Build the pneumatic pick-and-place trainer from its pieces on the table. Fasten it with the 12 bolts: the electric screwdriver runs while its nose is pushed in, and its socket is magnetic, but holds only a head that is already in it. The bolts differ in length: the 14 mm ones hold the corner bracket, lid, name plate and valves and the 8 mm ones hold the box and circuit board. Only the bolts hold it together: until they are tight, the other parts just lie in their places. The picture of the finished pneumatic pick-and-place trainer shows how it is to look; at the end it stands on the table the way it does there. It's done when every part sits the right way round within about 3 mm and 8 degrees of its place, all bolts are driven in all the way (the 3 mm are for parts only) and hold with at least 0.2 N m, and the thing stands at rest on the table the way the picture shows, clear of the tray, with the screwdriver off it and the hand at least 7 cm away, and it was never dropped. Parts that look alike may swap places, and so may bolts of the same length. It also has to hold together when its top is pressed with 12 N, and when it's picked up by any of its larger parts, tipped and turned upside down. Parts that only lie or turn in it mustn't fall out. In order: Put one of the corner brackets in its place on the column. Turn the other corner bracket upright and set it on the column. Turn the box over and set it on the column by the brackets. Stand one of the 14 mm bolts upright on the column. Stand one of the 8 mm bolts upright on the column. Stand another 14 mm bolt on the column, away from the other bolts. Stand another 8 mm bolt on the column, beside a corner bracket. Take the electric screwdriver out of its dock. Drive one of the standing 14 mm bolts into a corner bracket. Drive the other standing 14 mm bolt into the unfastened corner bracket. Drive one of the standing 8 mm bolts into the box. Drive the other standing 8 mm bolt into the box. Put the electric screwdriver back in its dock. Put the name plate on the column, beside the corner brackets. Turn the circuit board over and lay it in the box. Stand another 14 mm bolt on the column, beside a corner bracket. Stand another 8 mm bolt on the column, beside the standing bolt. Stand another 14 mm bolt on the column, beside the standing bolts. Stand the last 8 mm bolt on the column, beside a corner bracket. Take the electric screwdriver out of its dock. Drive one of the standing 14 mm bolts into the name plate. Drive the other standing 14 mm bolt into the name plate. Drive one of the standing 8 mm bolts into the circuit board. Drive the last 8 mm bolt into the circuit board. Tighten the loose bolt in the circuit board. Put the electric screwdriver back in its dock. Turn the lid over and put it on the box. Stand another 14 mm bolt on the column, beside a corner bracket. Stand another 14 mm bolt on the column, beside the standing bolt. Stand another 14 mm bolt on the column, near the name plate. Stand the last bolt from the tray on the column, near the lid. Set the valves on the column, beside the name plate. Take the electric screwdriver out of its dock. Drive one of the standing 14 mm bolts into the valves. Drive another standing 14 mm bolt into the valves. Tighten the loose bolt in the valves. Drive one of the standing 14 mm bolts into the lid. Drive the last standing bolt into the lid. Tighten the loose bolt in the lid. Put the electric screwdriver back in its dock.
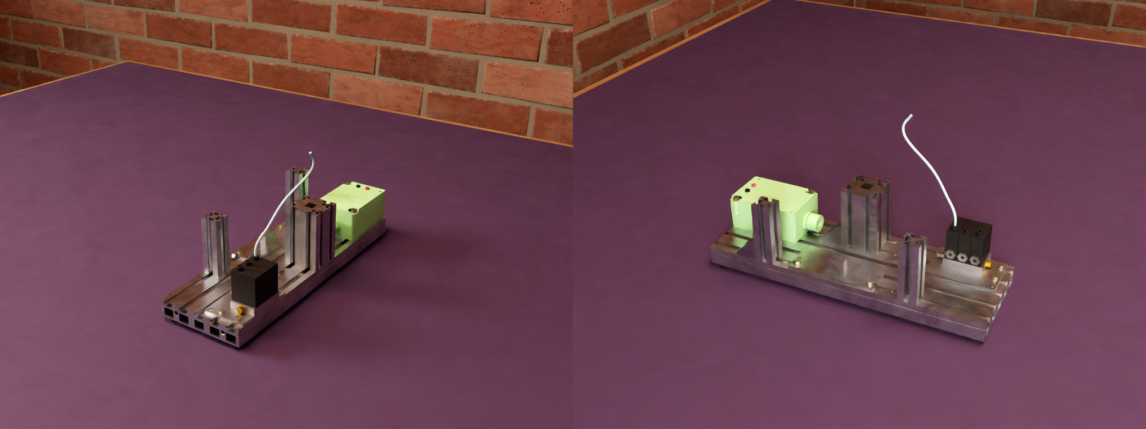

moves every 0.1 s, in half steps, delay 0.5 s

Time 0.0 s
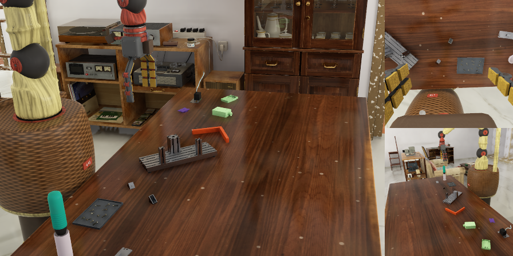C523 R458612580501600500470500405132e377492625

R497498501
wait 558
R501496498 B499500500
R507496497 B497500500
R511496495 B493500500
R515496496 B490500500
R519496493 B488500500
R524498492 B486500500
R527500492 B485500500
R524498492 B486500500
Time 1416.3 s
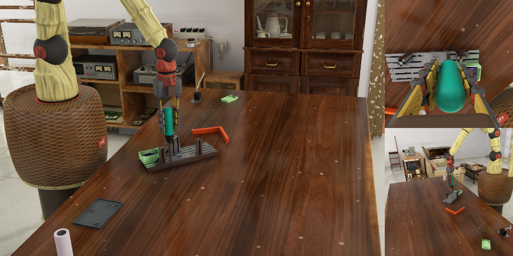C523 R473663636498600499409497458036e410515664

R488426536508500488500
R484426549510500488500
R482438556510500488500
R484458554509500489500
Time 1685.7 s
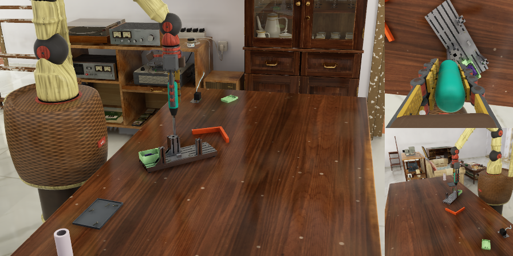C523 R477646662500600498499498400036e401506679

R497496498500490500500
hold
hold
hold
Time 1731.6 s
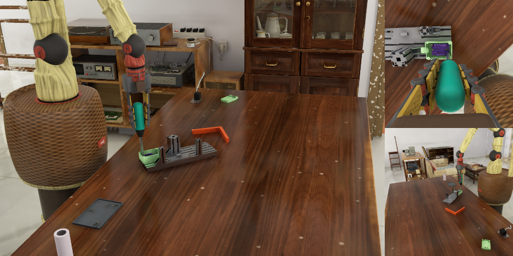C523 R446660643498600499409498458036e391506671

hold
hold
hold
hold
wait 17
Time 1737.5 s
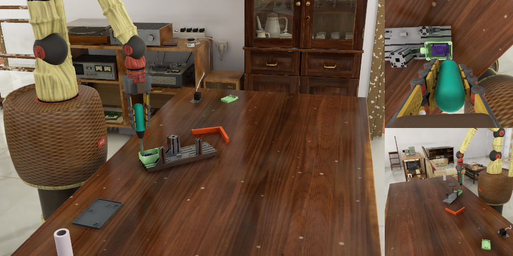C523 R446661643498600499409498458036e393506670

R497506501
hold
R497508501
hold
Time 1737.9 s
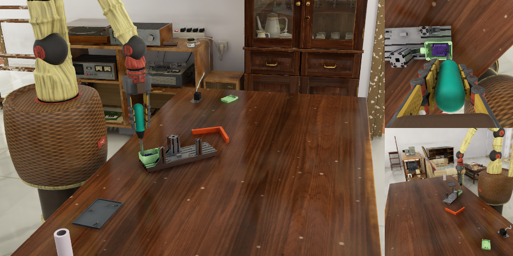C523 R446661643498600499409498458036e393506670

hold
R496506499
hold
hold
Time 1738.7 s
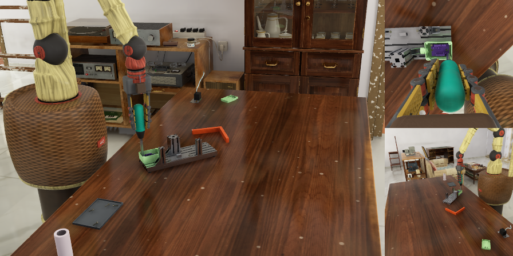C523 R446661643498600499409498458036e393507670

R496506499
hold
hold
hold
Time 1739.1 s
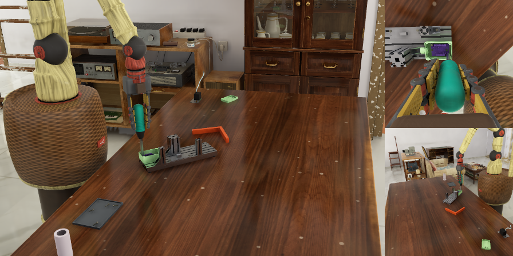C523 R446661643498600499409498458036e393507670

hold
hold
hold
hold
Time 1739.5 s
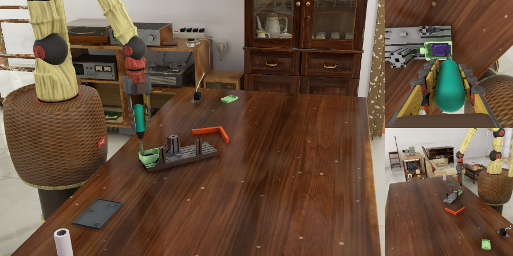C523 R446661643498600499409498458036e393507670

hold
hold
hold
R497488501
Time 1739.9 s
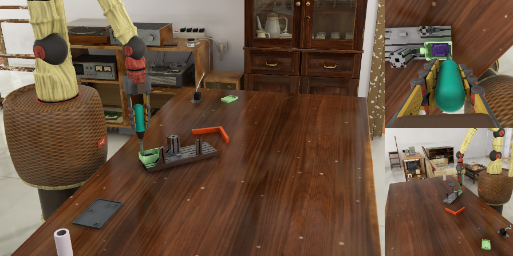C523 R446661643498600499409498458036e393507670

R498464499
R525458495
R564464490498502499500
R576486490
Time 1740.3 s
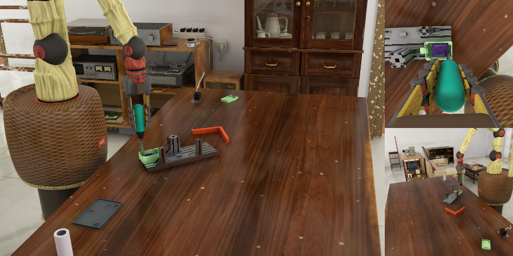C523 R446661643498600499409498458036e393507670

R562508493
R531514497
R507504500
hold
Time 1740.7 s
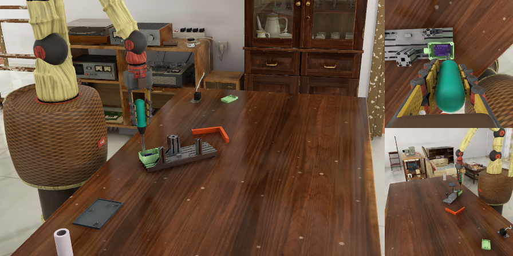C523 R452655642498600498409498458036e392505671

hold
hold
R501496498
hold
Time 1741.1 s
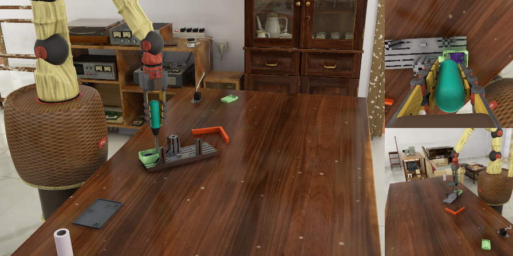C523 R461658641498600498409498459036e399508670

hold
hold
hold
hold
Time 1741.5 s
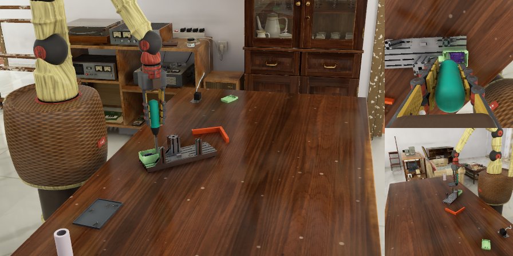C523 R461657642498600498409498459036e399508670

hold
hold
hold
hold
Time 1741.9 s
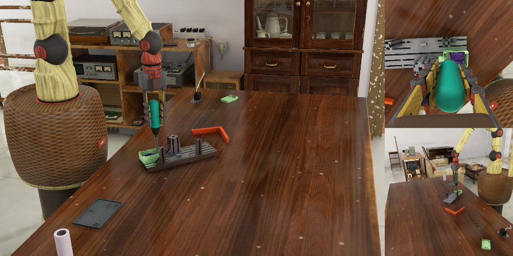C523 R461657641498600498409498459036e399508670

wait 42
R497500501
R497506501
R496510499
R496508499
R497508501
R497510501
hold
hold
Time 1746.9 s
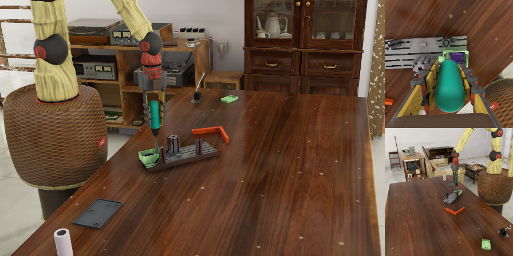C523 R460659642498600498409498459036e400509669

R497504501
R497506501
R497506501
hold
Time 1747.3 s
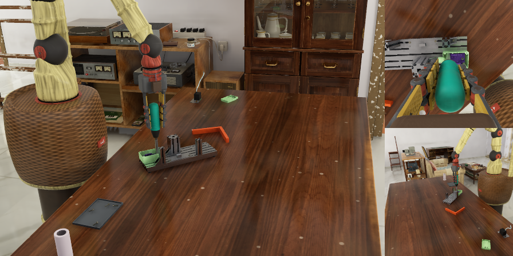C523 R460661641498600498409498459036e401509669

R497506501
hold
R497506501
R497506501
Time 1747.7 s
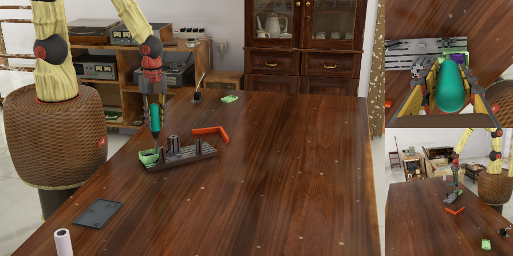C523 R460661641498600498409497459036e402510669

hold
R497508501
hold
hold
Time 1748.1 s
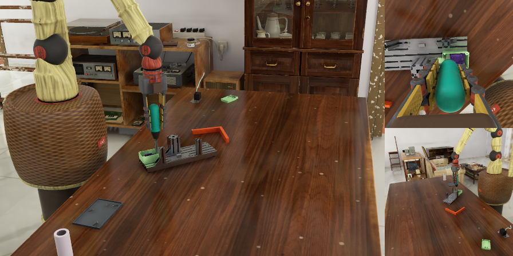C523 R460661641498600498409497458036e402510668

hold
hold
hold
hold
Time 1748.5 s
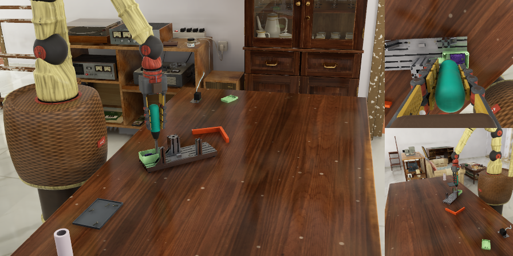C523 R460661641498600498409497459036e402510668

R497506501
hold
hold
hold
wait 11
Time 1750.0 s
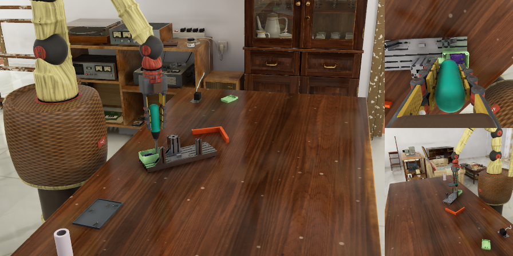C523 R460661641498600498409497459036e402510668

hold
hold
hold
hold
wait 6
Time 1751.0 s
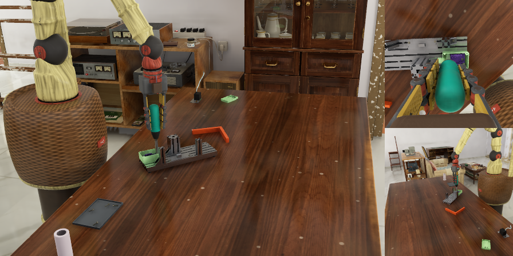C523 R460661641498600498409497459036e402510668

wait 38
R496498499
R496486499
R496468502
R498456503
R491446485500502500500
R478452454500506500500
R469460424500512500500
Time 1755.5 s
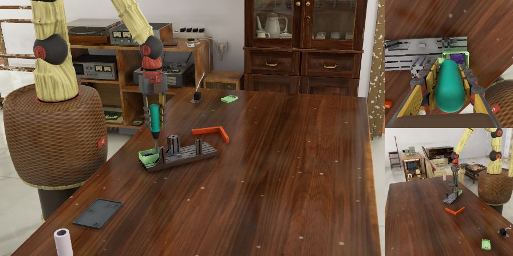C523 R460660641498600498409498459036e401509669

R464464406500518500500
R462468401500520500500
R461472400499520502500
R461476403499522502500
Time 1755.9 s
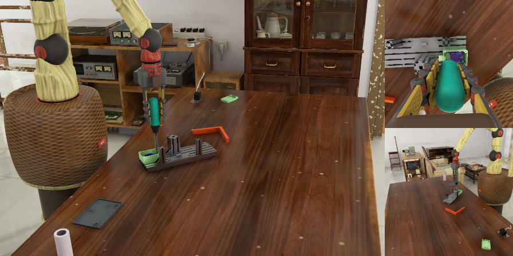C523 R459652638499600498408498460036e395505670

R461476403497522501500
R462476401497520501500
R461474400497520501500
R460472397499522502500
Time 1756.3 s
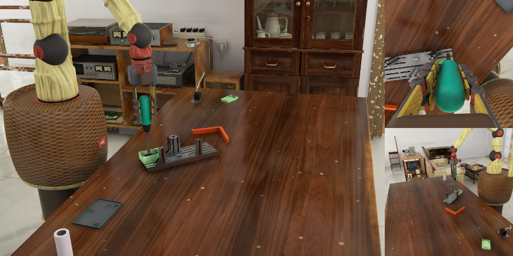C523 R452647621499600500404499471036e390504664

R460470397499522502500
R460472397497522501500
R459476399497520501500
R458476400497520501500
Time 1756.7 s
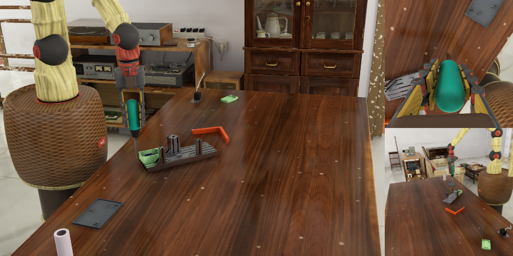C523 R445643601499600500401499485036e388505656

R461474403499520502500
R462474401497522501500
R464480399497522501500
R462482398497520501500
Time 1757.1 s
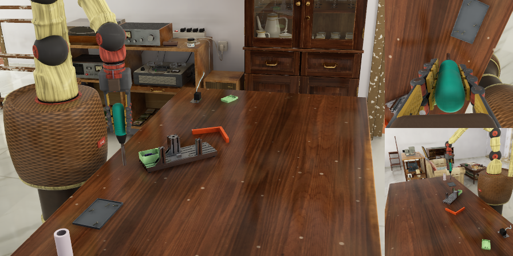C523 R436637576499600500400499502036e387507647

R459484399499520502500
R458488400497522501500
R458492400497522501500
R460492401497520501500
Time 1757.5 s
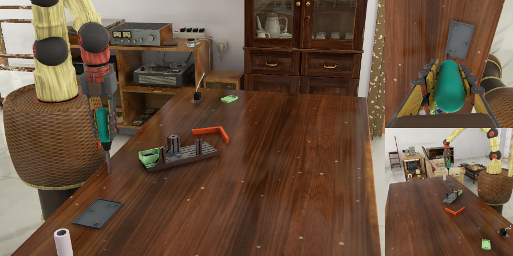C523 R428634555498600500402498517036e386511635

R460492404497520501500
R461494407498520499500
R461496407498518499500
R465502412497512501500
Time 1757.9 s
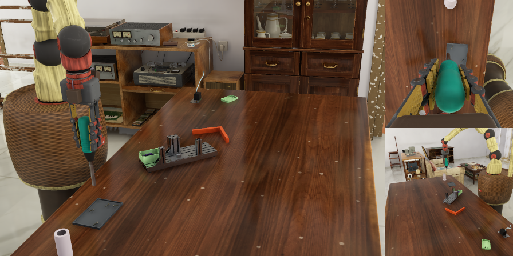C523 R420632533498600501405498532036e384519622

R470510422
R478516450
R488518482
R496510502
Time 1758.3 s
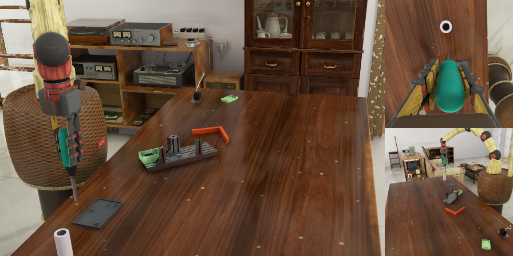C523 R412632513498600501411498545036e382529608

hold
hold
hold
hold
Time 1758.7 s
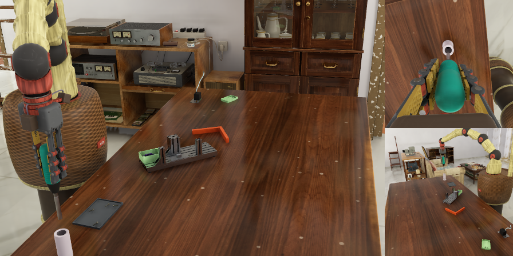C523 R408635501498600501412498547036e381538600

hold
R498494503
hold
hold
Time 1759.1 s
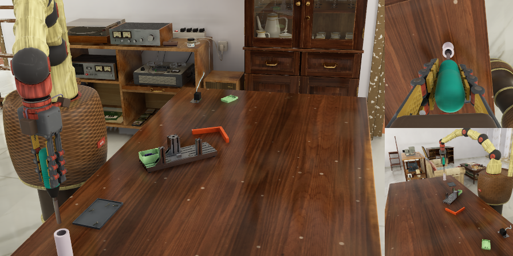C523 R408637502498600500412498547036e382538600

hold
hold
hold
hold
hold
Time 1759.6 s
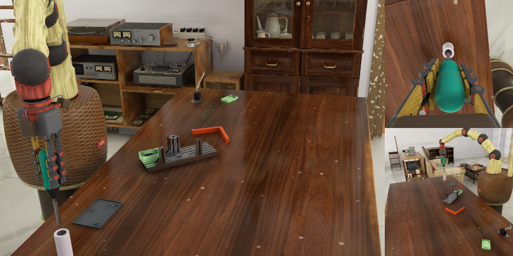C523 R408637501498600500412498547036e381538600

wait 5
R498496503
R499512504
R498532506
R498556506
R498568506
R496574507
R494572506
R495560504
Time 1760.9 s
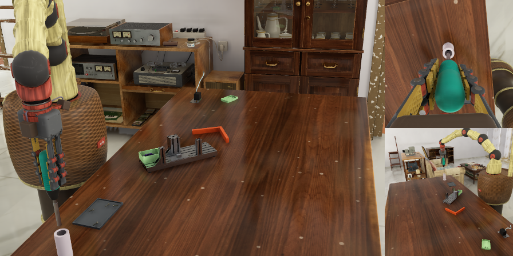C523 R408642502498600500412498547036e382540599

R499548504
R501532503
R501520503
R499504502
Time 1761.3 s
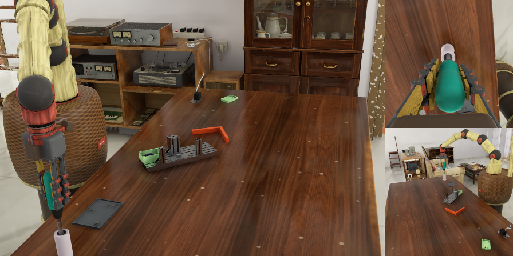C523 R407656502498600500412498547036e382546596

hold
hold
R498494503
hold
